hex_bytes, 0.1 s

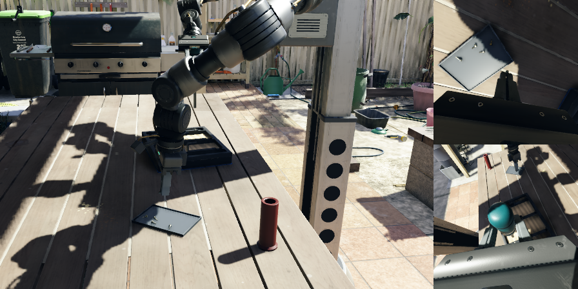R -75 242 1518, 10 64 -76, -99 0 -13, 36. L -129 489 992, -12 99 6, -29 -9 95, 2. Base. Camera 543, 1 34 94, 100 -2 0

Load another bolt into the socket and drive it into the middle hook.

8B68028C4800800800C257648F07D37388F48E4F4B800800800
